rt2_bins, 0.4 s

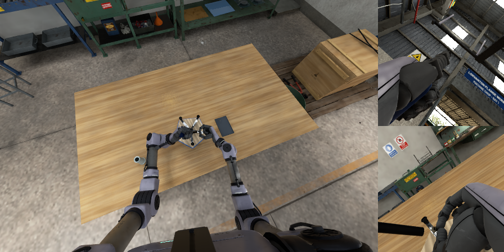R 467 -102 119, 27 89 -36, 96 -29 0, 0, tips 16 40 108, 21 52 109, 5 44 66, -12 42 59, -27 39 54. L 366 -38 307, -61 -72 33, -70 30 -65, 0, tips 66 -94 79, 21 -41 73, 5 -39 73, -11 -36 71, -28 -44 73. Base. Camera 215 -7 890, 36 -4 -93, -12 -99 0

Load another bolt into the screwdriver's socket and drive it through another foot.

0 127 131 127 118 148 161 255 128 128 128 128 128 128 128 128 128 128 128 128 128 128 128 128 128 128 128 128 128 255 128 128 128 128 128 128 128 128 128 128 128 128 128 128 128 128 128 128
